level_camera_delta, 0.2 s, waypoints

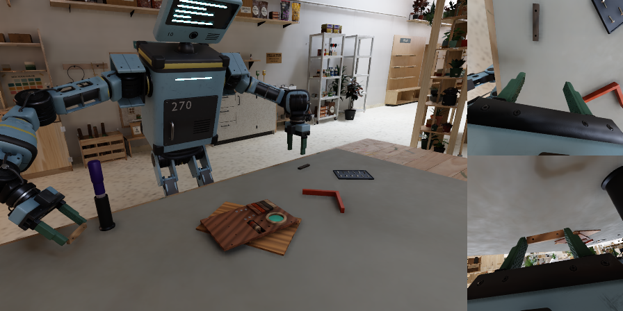R -428 379 578, 71 71 -2, 3 0 100, 71. L 269 350 1120, 0 100 0, 49 0 -87, 74. Base. Camera 472, -1 31 95, 100 3 0

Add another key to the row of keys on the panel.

R504489502500496502489 B500500500
